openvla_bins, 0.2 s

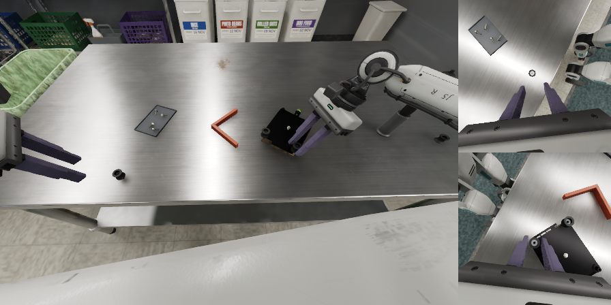R 213 -20 533, -37 61 70, -28 -79 54, 35. L -377 37 415, 20 42 88, 59 67 -45, 50. Camera 482, 0 -56 -83

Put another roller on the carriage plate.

128 128 128 128 128 128 83 128 128 128 128 128 128 100
